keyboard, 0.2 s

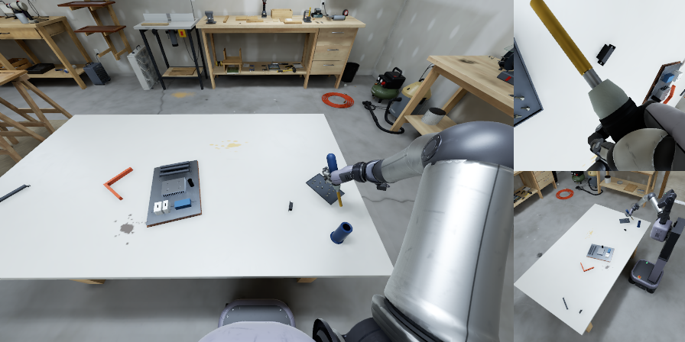R 285 523 440, -5 52 85, -86 41 -30, 0, tips 14 54 98, 18 60 105, 4 32 101, -10 48 102. Base. Head 0 50. Camera 1435, 0 76 65, 100 0 0

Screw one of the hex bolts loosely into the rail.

> a12 f6 w7 i1 j1
